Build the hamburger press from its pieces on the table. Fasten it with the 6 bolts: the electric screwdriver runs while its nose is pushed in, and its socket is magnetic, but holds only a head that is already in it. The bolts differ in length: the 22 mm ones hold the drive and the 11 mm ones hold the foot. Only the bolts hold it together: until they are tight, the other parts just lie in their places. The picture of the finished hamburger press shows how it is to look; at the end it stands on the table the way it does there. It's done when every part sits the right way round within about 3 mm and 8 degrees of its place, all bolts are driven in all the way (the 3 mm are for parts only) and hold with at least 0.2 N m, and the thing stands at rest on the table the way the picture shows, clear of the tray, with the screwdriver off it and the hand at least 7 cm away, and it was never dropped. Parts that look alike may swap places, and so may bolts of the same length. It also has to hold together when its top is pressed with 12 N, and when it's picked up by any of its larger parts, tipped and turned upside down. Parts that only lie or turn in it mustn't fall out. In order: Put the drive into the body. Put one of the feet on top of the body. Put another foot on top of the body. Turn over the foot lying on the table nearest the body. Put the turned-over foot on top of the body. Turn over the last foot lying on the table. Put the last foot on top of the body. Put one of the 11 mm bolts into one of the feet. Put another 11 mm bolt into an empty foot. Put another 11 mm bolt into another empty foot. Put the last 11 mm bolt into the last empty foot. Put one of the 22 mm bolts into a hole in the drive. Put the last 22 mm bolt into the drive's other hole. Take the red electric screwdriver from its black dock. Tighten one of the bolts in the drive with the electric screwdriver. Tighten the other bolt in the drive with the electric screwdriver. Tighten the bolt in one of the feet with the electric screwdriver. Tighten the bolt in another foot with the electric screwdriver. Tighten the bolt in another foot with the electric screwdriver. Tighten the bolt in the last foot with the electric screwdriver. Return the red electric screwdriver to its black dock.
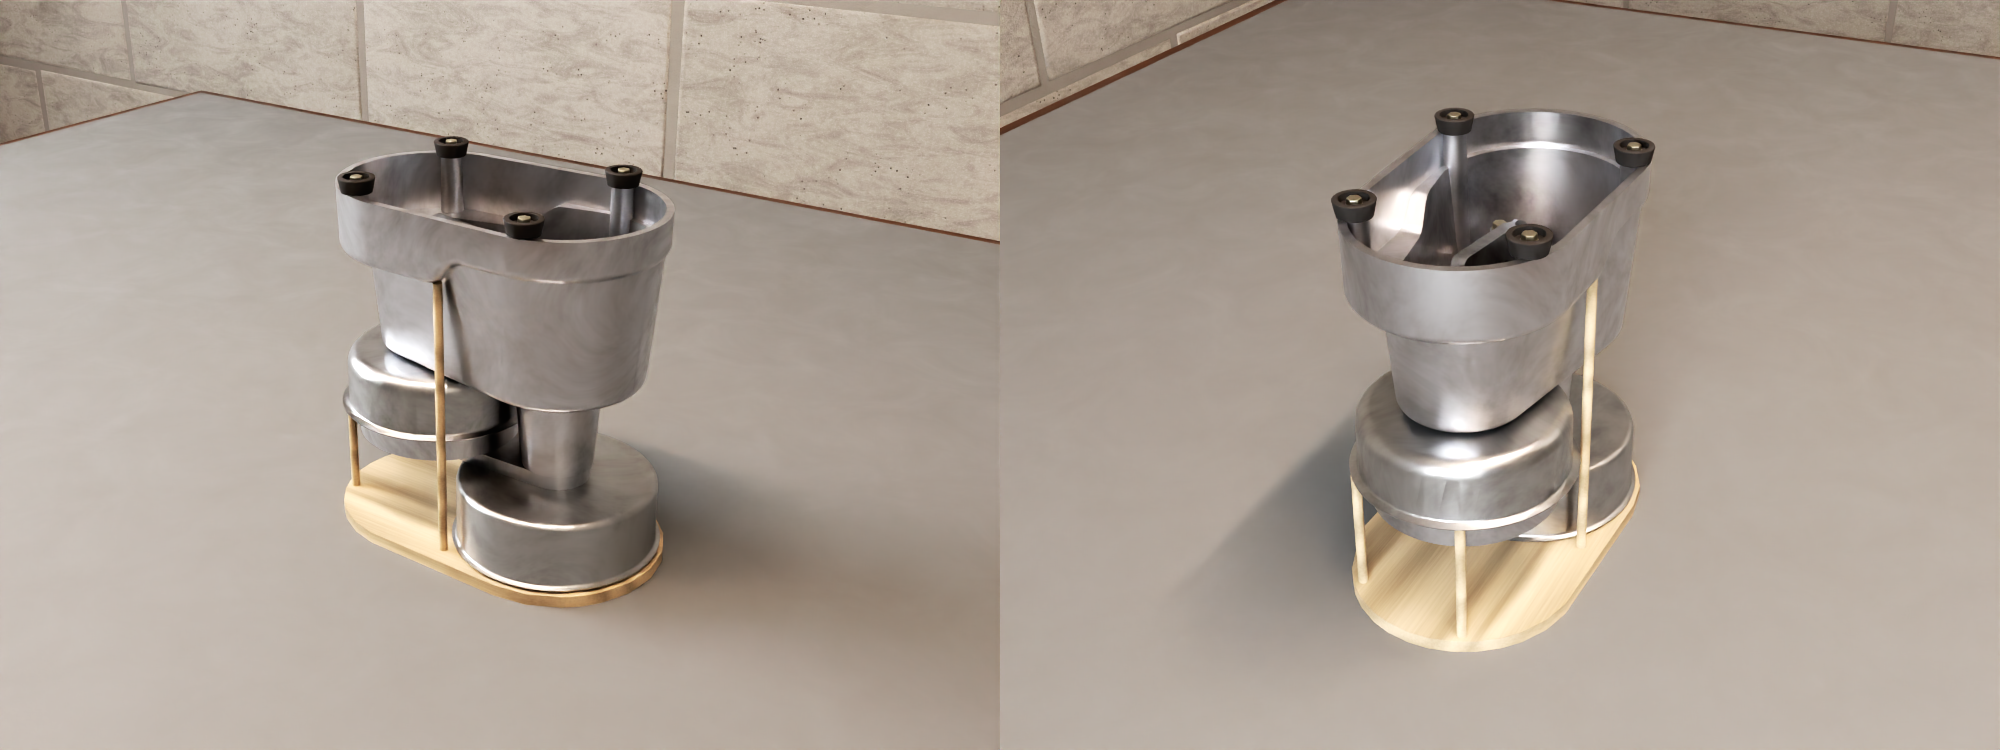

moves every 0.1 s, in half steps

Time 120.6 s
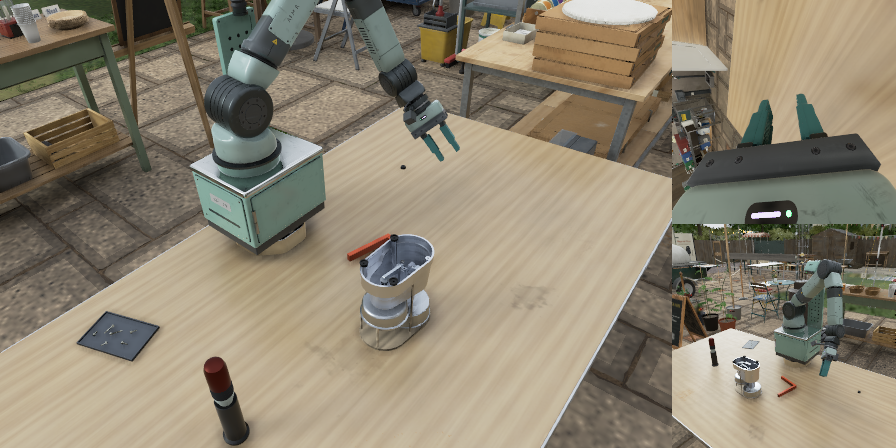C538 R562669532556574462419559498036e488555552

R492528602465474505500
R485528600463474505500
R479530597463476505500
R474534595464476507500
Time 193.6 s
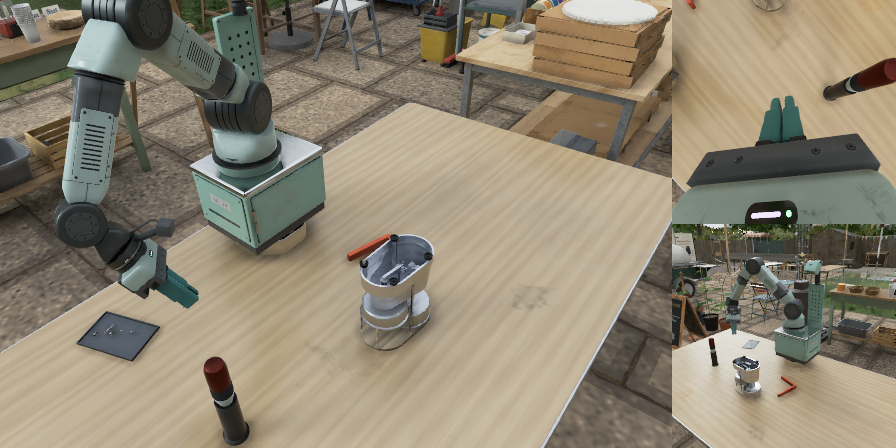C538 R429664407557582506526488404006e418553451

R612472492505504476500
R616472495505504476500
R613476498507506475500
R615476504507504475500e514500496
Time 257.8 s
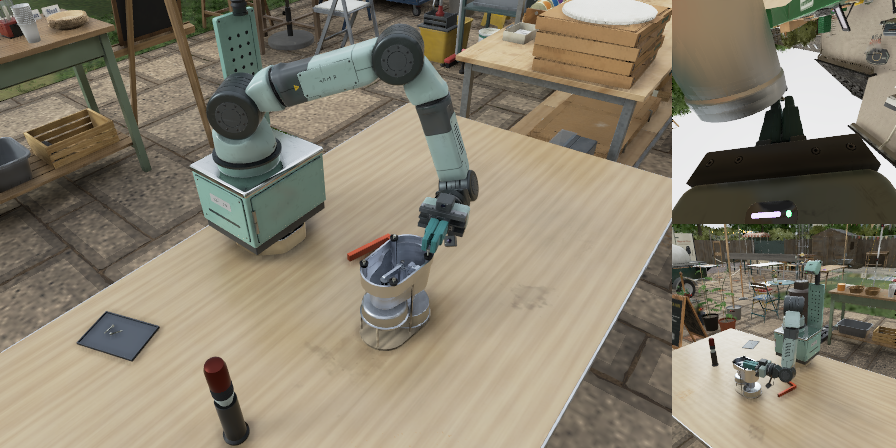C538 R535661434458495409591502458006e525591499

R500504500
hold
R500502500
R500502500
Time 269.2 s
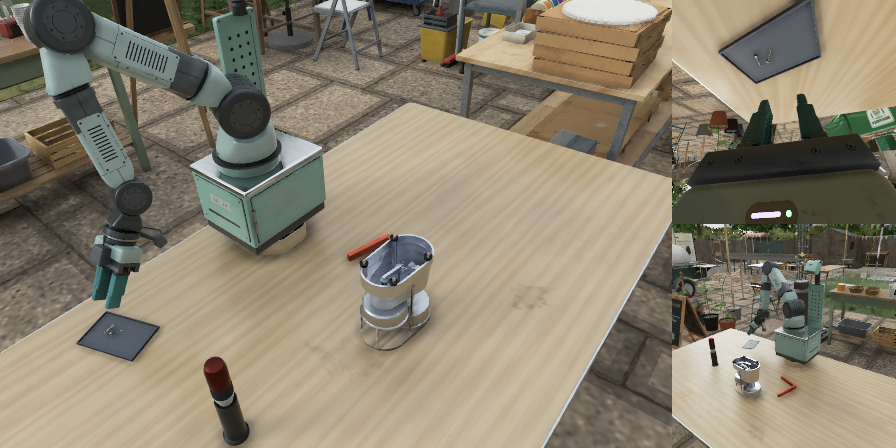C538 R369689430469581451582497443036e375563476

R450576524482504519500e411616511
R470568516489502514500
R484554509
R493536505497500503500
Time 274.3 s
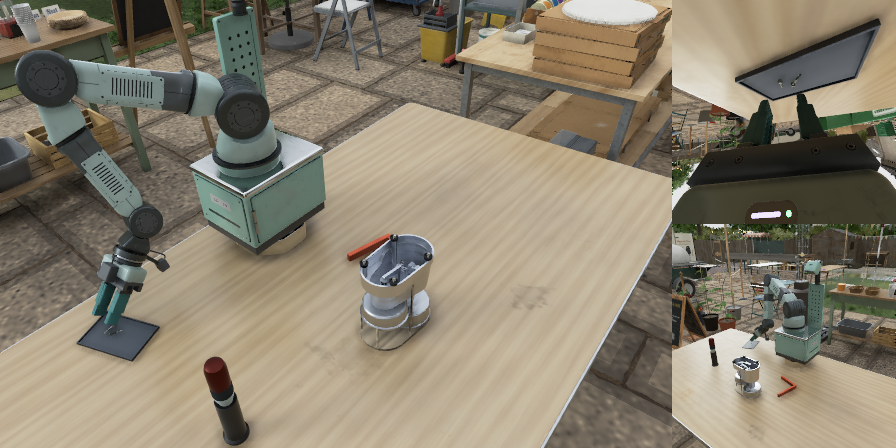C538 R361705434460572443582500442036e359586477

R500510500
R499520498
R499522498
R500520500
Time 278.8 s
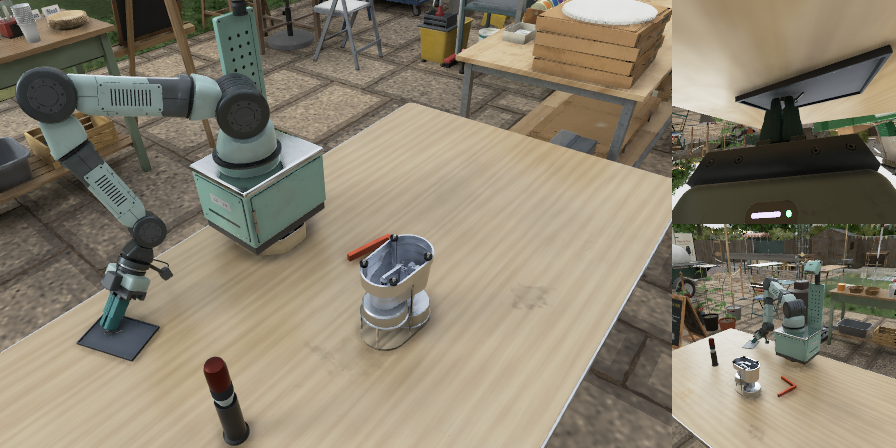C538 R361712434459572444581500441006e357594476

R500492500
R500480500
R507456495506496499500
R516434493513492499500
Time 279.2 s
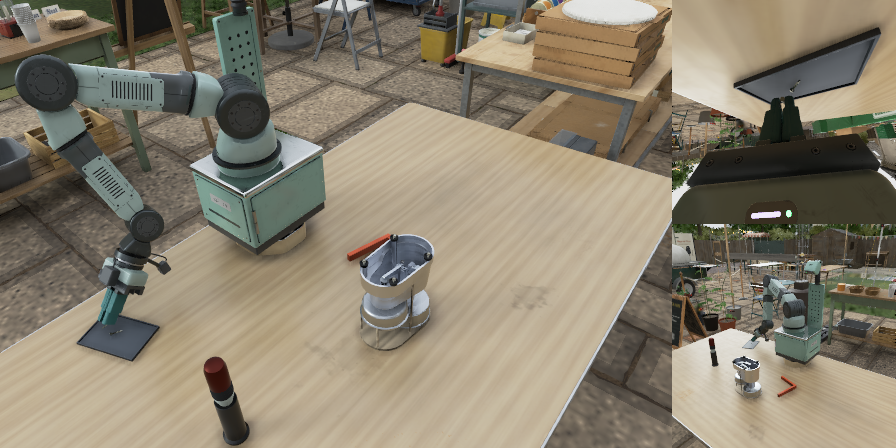C538 R362705433460574445582501443006e359588476

R529422487525482498500
R543426483538474496500e603368472
R554434478544468496500
R558444477543464494500
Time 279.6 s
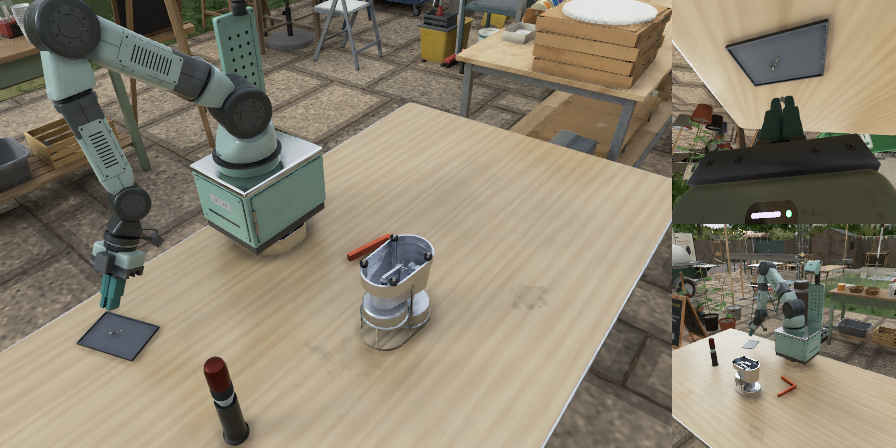C538 R370692430470585457590511458006e379562470

R559450476541460493500
R564454476538458492500
R570456476536456493500
R579456476534452492500
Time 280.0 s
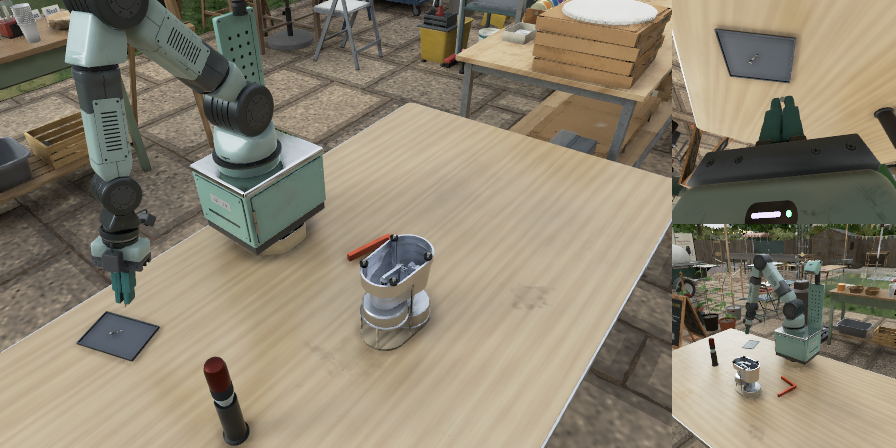C538 R386681424487597478599513496006e405548463

R586458477529452492500
R595460478526450491500
R600462480523450492500
R603466481519450494500
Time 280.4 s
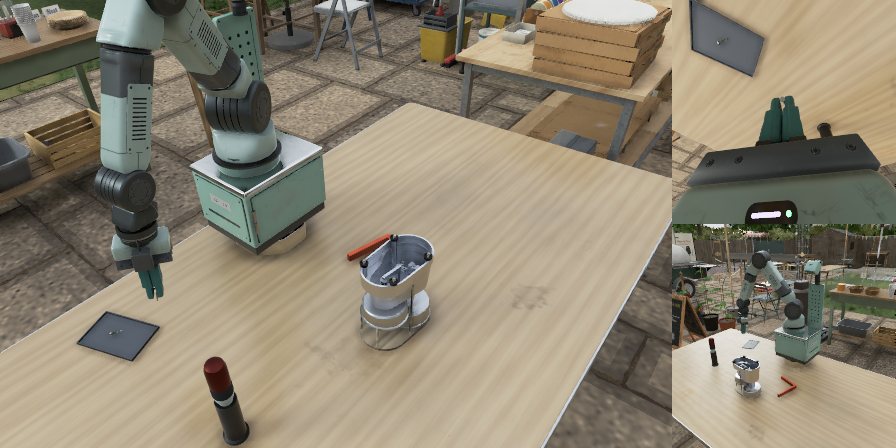C538 R406672420498600493594504533006e423544461

R608466483515450494500
R608468487512452493500
R610470491508454494500
R609474494507454495500
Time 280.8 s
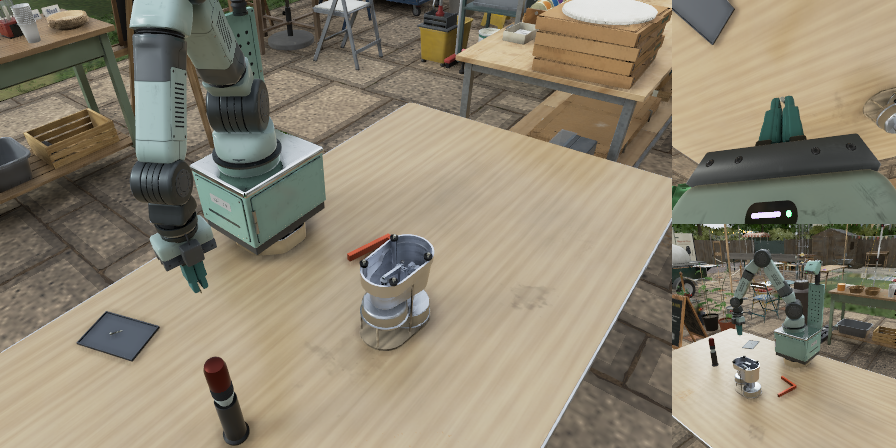C538 R429666417503600501578497563006e433541463

R608476498503454497500
R610478502501454497500
R610480506499454498500
R609480509498454501500
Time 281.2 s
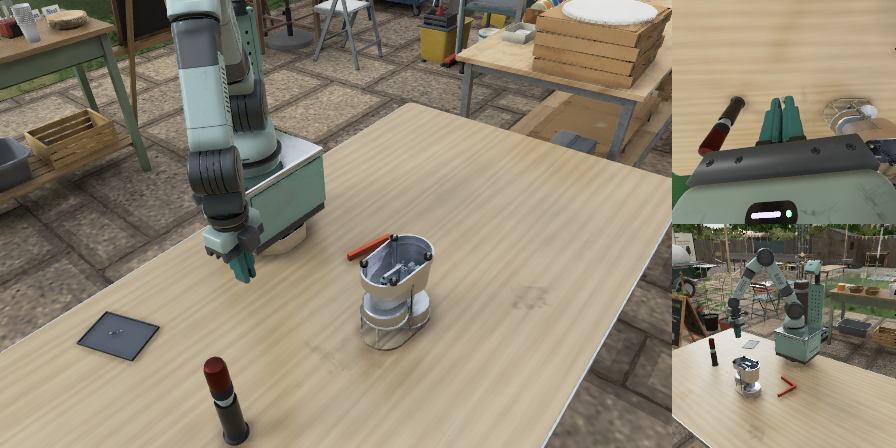C538 R449662418503600503555496583006e441539466

R608482512497454503500
R608484516495454504500
R605486519492452508500
R602488523491452510500
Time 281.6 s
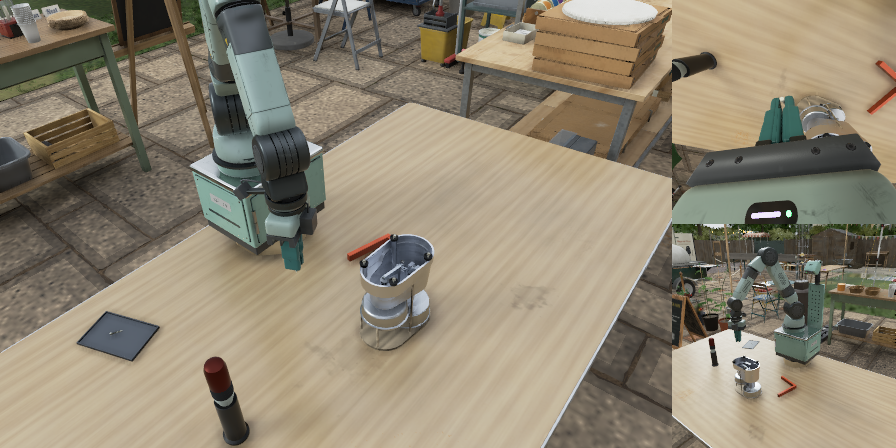C538 R472658421499600500524500597006e450538470

R603490525490450513500
R602494527489450516500
R597496532487450521500
R588498531486452524500
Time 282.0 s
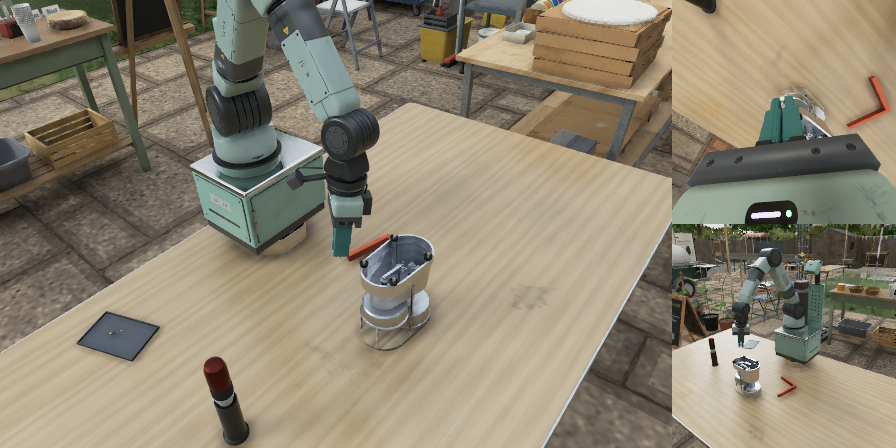C538 R493656426488599490488509599006e462539474

R583500529486452528500
R576502528487452530500
R564504526486456532500
R560506526487458536500
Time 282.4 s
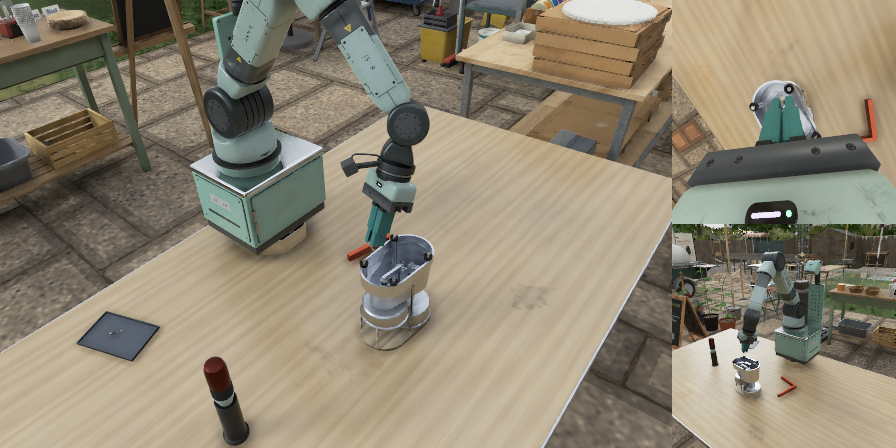C538 R510657433472592472449511585006e477543478

R556508528486462539500
R554514529487464541500
R543522523489472535500
R534530518492478527500
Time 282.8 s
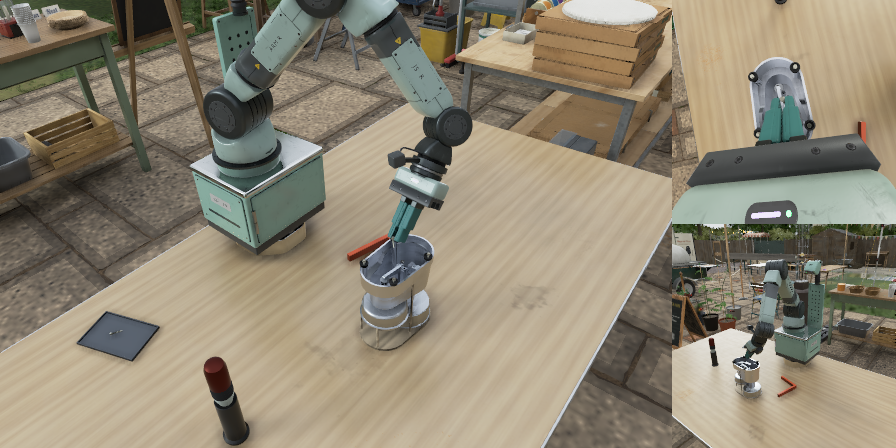C538 R520660438457579457429500571006e492552481

R521538513496486517500
R509544505
R502542499
R502536499
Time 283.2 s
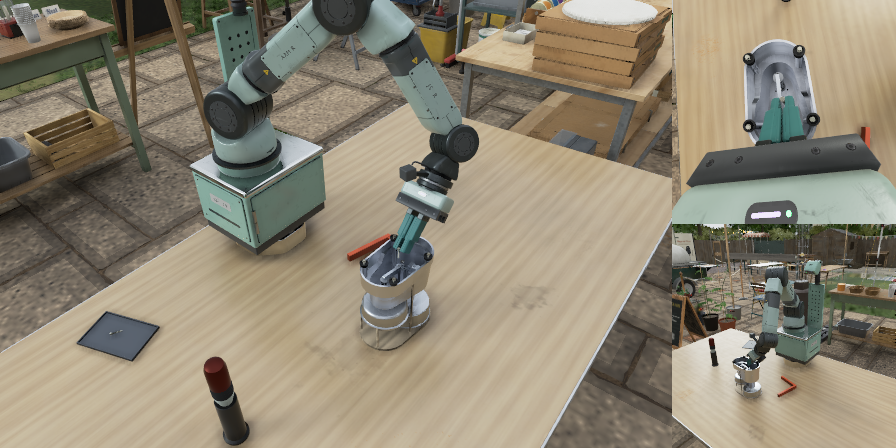C538 R522669439454576454426497568006e500559481

R501522502
hold
hold
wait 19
R502502499
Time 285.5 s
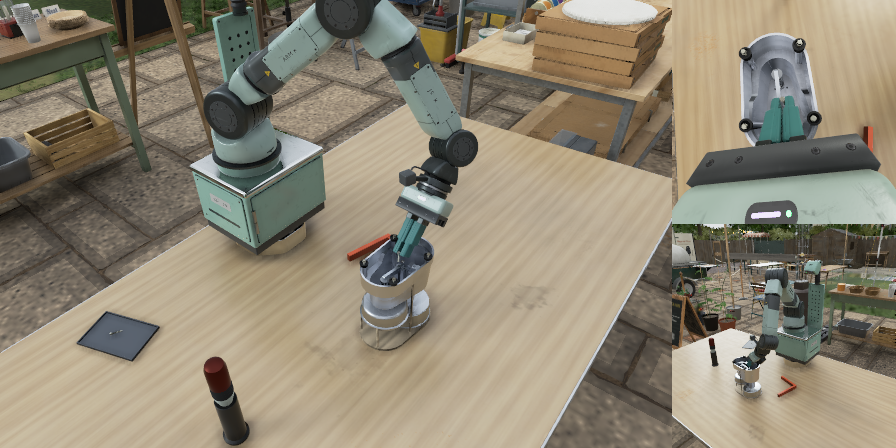C538 R522671440455576454426497568006e502561480

R502506499
R500508500
R500506500
R500504500
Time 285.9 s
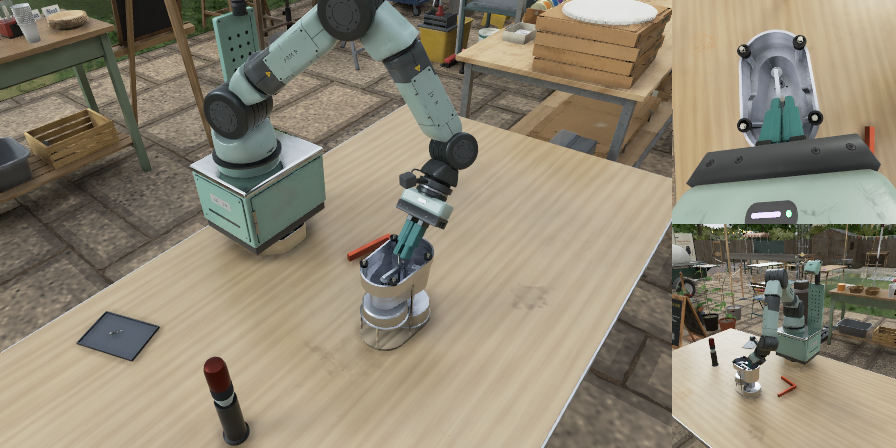C538 R522672440455576454426497568006e502562480

R500504500
R500504500
R500504500
R500504500
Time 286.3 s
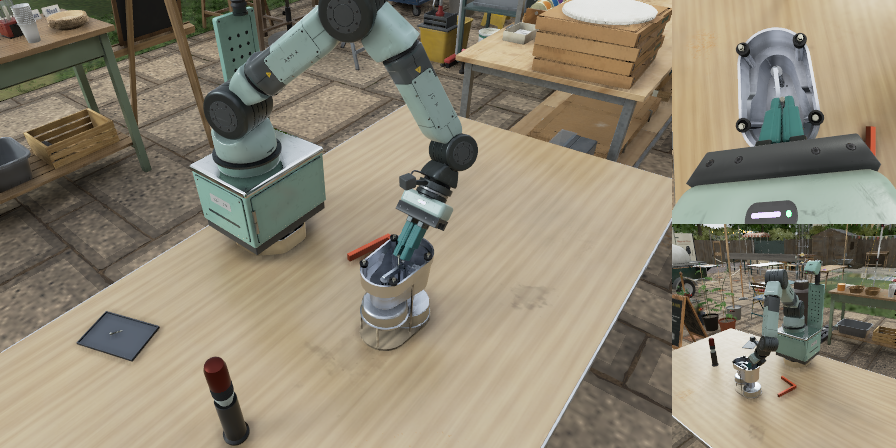C538 R522673440455576454426497568006e503562480

R500504500
R500504500
hold
R500504500
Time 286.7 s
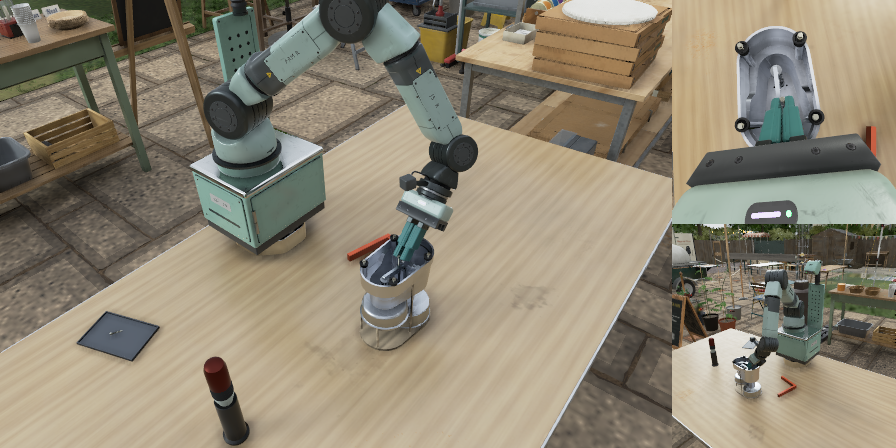C538 R523674440455576454426497568006e503563480

hold
hold
hold
R500500500498500501500
hold
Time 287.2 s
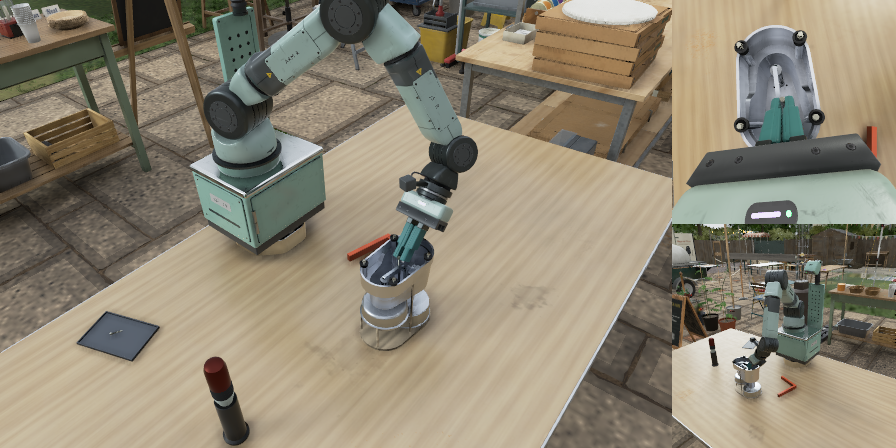C538 R522674440454576454426497568006e503563480

hold
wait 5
R500502500
R500504500
R500506500
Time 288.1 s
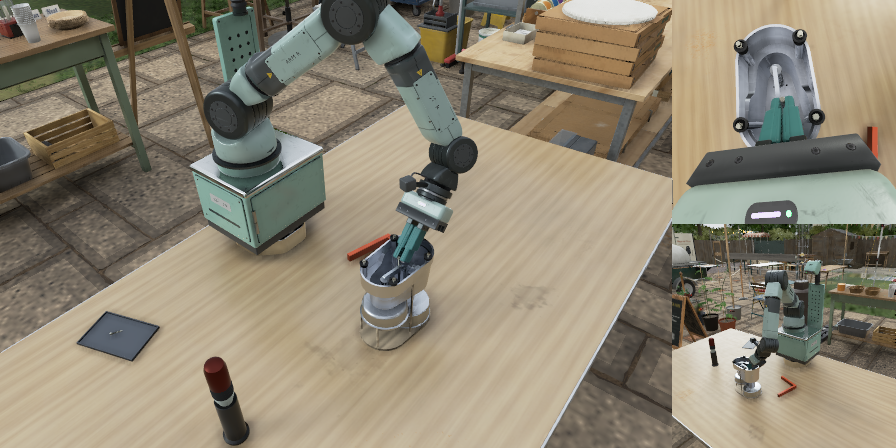C538 R522674440454576454426497568006e504563480

R500504500500500500515
R500502500500500500505
hold
hold
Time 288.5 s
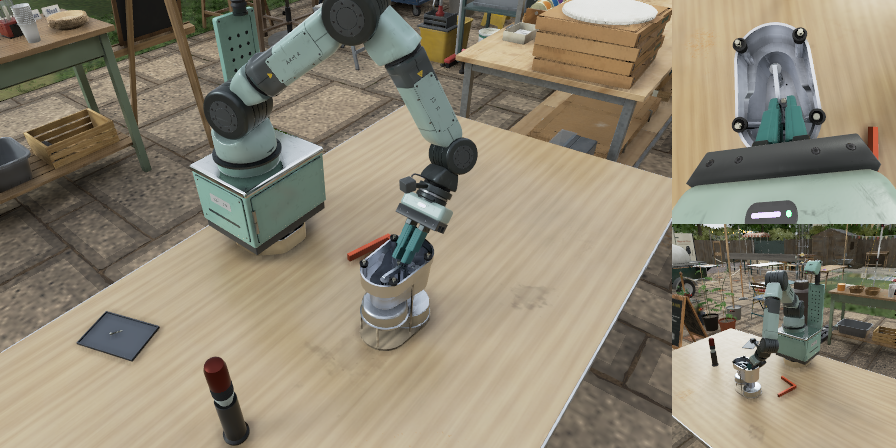C538 R522675440454576454426497568011e504564480

hold
hold
hold
hold
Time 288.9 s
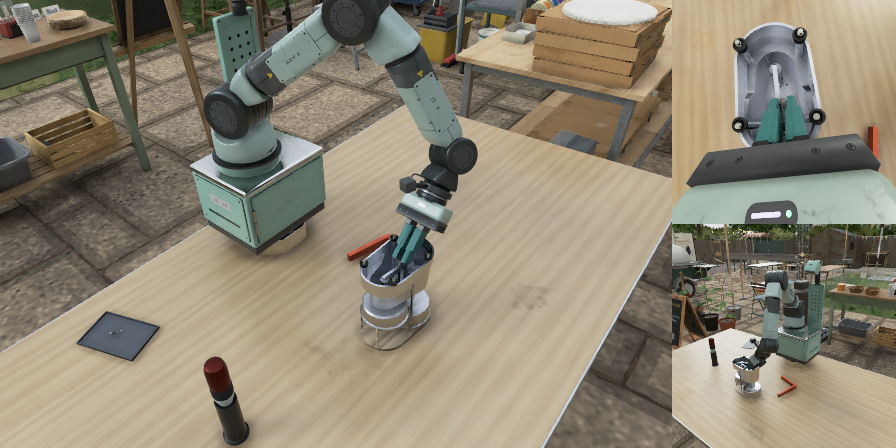C538 R522675440454576454426497568011e504564480

hold
hold
hold
hold
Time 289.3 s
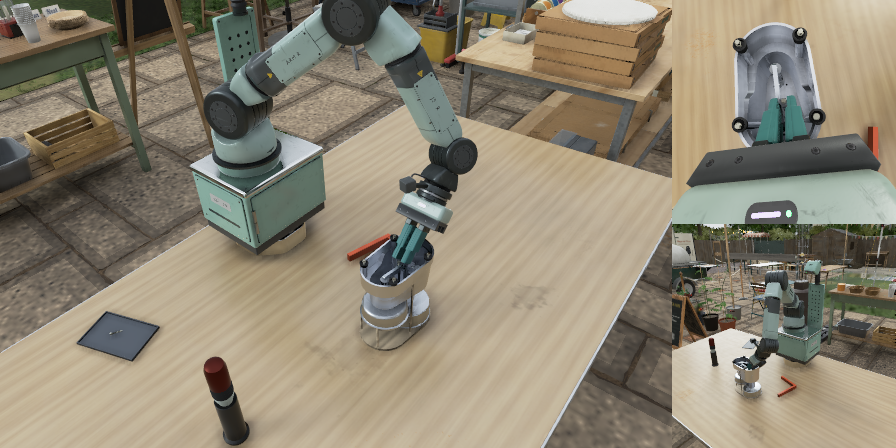C538 R522675440454576454426497568011e504564480

hold
hold
hold
hold
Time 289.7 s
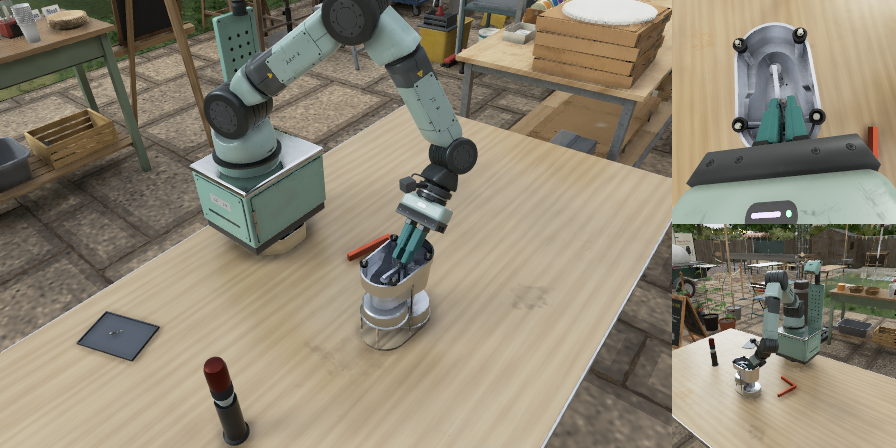C538 R522675440454576454426497568011e504564480

hold
hold
hold
hold
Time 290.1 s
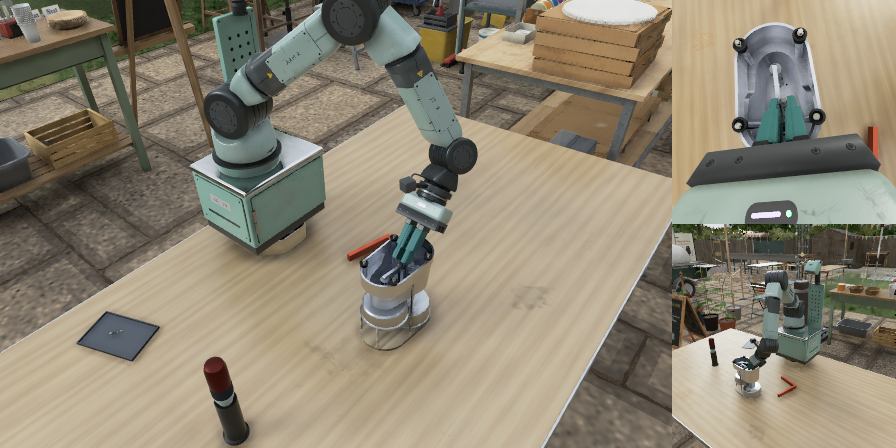C538 R522675440454576454426497568011e504564480

hold
hold
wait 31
R500496500
R500484500
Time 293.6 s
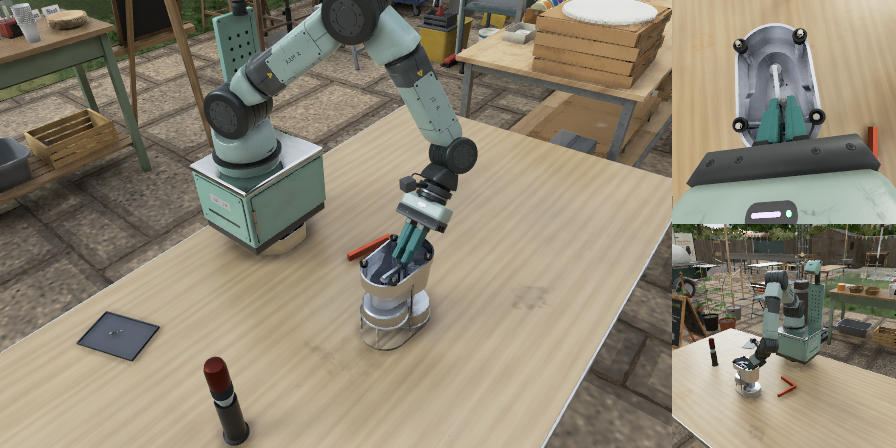C538 R522675440454576454426497568011e504563480

R500466500
R499448498
R497440497
R492448497498504496500
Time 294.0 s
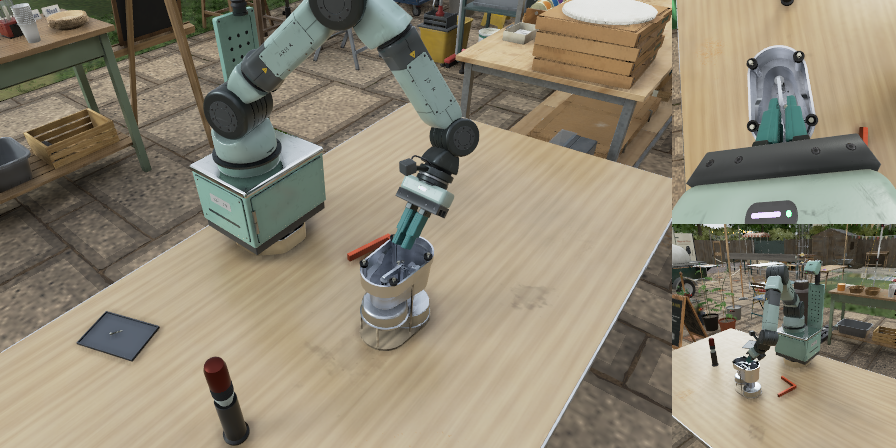C538 R522664439455576454426498568011e499557481

R485460491497510488525
R471470484495520478500
R460478478493530468500
R452484475492536462500
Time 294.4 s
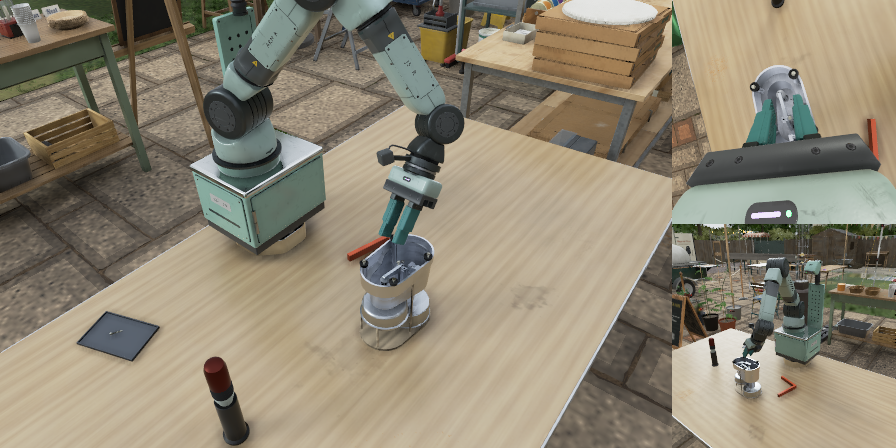C538 R516658436462582457439513579034e490550482

R447488473493538459500
R446492476496540460500
R444496477498542461500
R439496475499542463500
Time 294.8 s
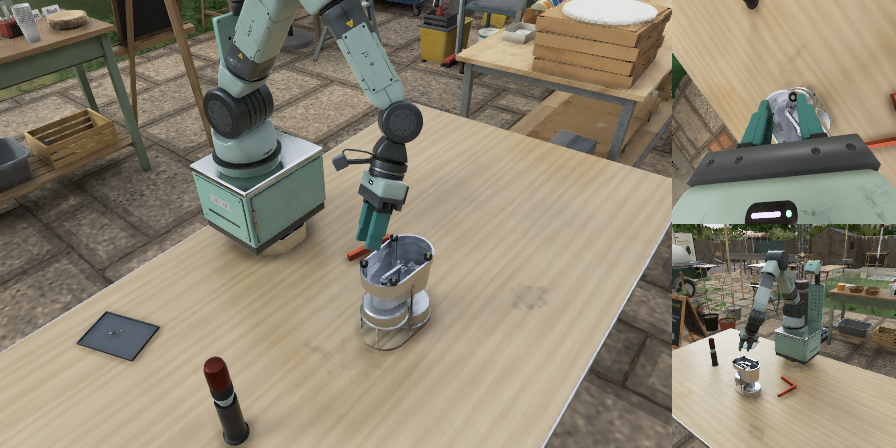C538 R504656431475590464471529591036e478542482

R434498474502542464500
R429498472502544464500
R425502474504544463500
R422504476506544464500
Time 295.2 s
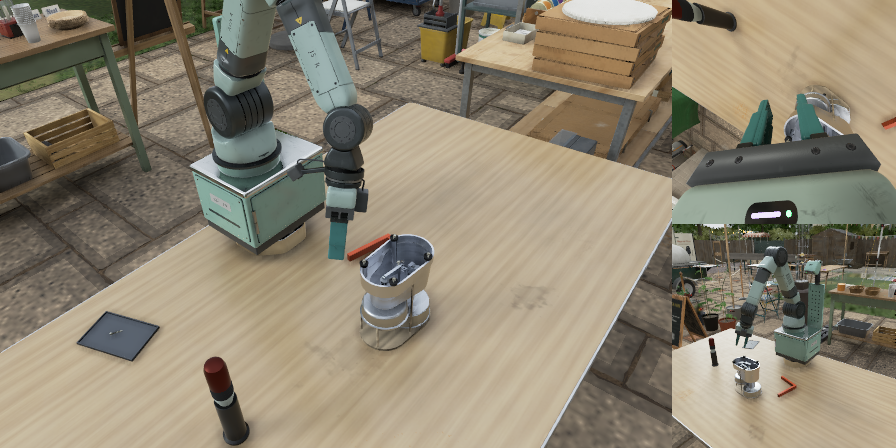C538 R489657425489595471509530595036e466537482

R417504475507546466500
R415506476510546469500
R412508478511546471500
R407510482513548470500
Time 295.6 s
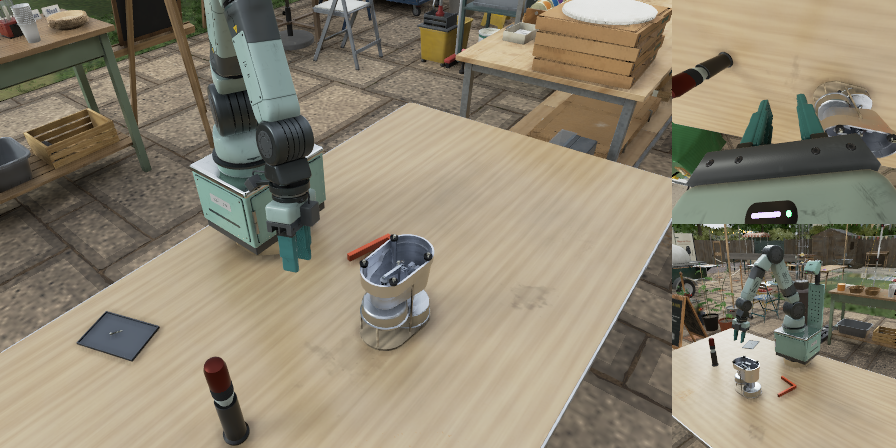C538 R473658421501598479541519589036e452535478

R405510483516548471500
R401512484518548472500
R400514487519548474500
R402514491520546476500
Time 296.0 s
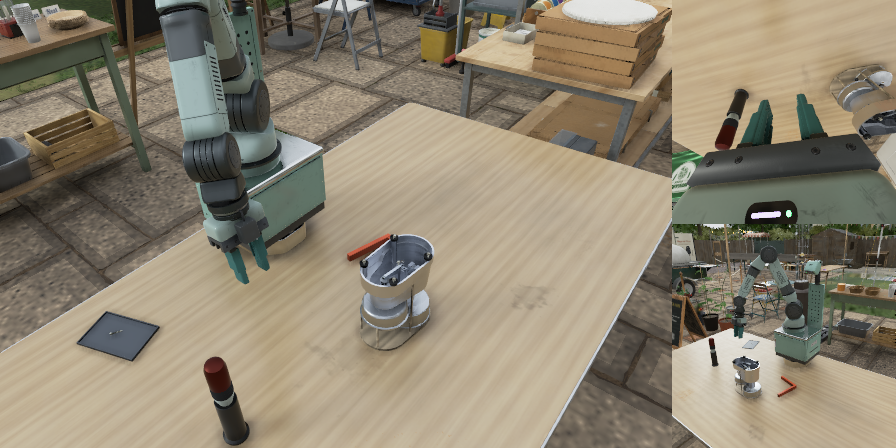C538 R450660418516598489574495567036e435536472

R401518493523546477500
R400522496523546477500
R399524499525548478500
R402522501527546482500
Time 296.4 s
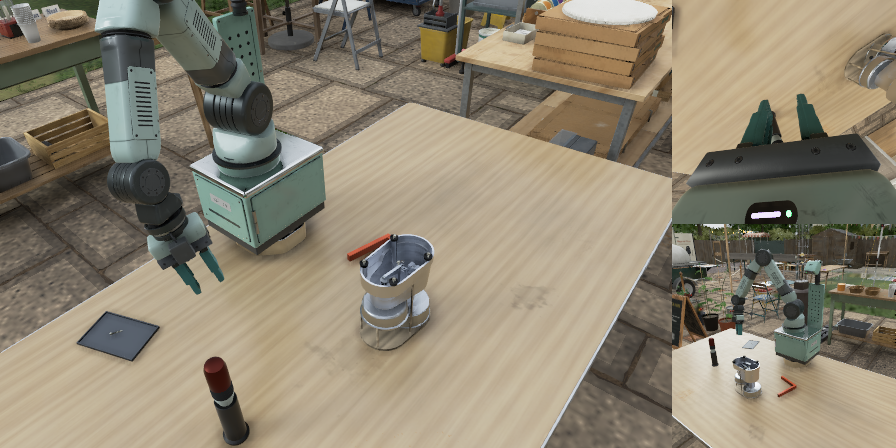C538 R429665417531595498589472536036e419542466

R406524504530544483500
R405526507531544482500
R408528510532544484500e434548470
R410528513534544487500
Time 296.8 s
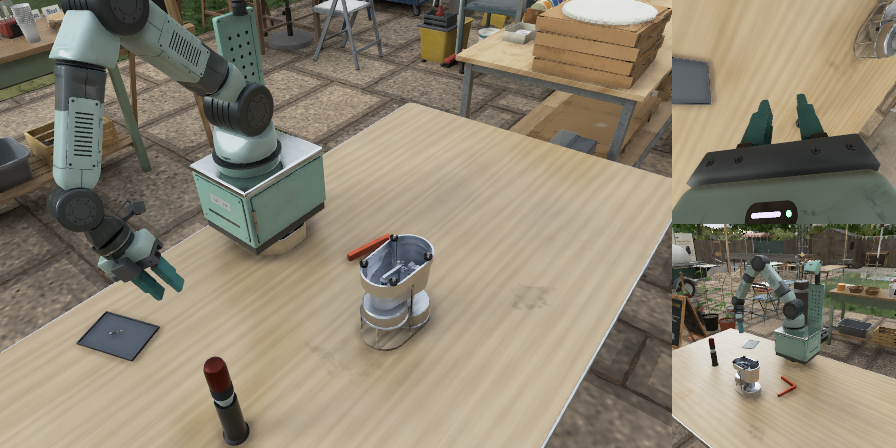C538 R410670419543590508590457498036e406551459

R412530515536542487500
R417532515538540488500
R421532515539538489500
R427534517540538491500
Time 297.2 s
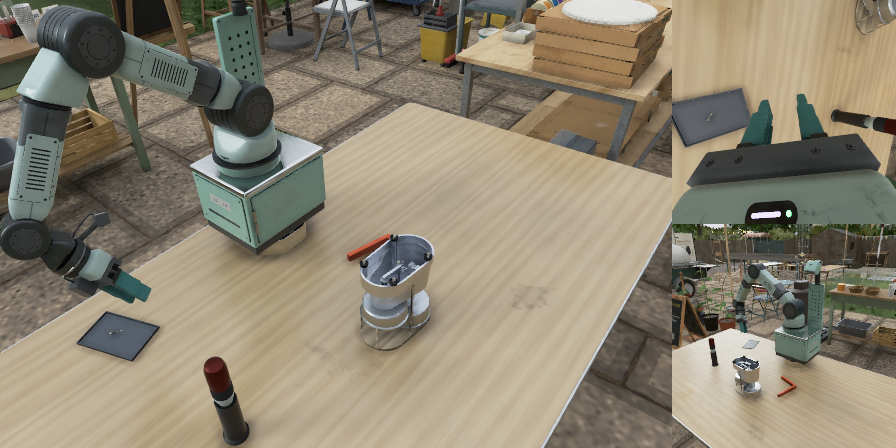C538 R392677422554582517580455460036e394563453

R430536520540538491500
R436538519542536492500
R440538518543536494500
R443540519546534495500
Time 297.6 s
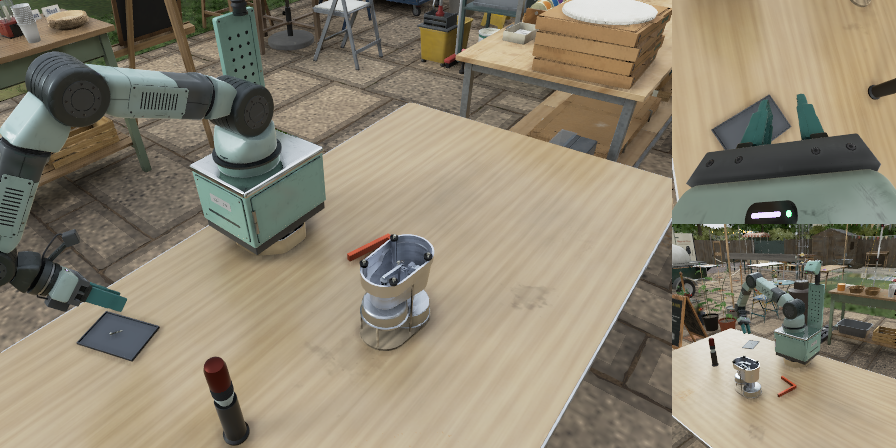C538 R379685426565572525563469428036e385580447

R447544519544532496500
R446556522547530497500
R452564521543526499500
R463570516534520498500
